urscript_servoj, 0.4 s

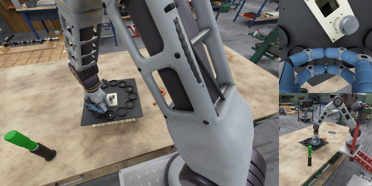R joints -33 32 118 1 30 161, 682 267 104, -1 1 -100, -63 -78 0, 0, tips 18 -7 130, 18 6 129, -18 8 130, -18 -8 131. Torso joints 405. Base. Head -16 48. Camera 290 168 614, 64 -18 -74, -27 -96 0
servoj([-0.5841, 0.5612, 2.0632, 0.0193, 0.5193, 2.8180])
rq_move(255)
set_thumb([0.018, -0.007, 0.130])
set_index([0.018, 0.006, 0.129])
set_middle([-0.018, 0.008, 0.130])
set_ring([-0.018, -0.008, 0.131])
set_torso([0.405])
set_base([0.000, 0.000, 0.0000])
set_head([-0.2770, 0.8376])

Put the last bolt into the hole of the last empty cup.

servoj([-0.5759, 0.5799, 2.0495, 0.0692, 0.5261, 2.7578])
set_thumb([0.018, -0.006, 0.129])
set_index([0.018, 0.005, 0.129])
set_middle([-0.018, 0.005, 0.128])
set_ring([-0.018, -0.004, 0.129])
set_base([0.000, 0.000, 0.0001])
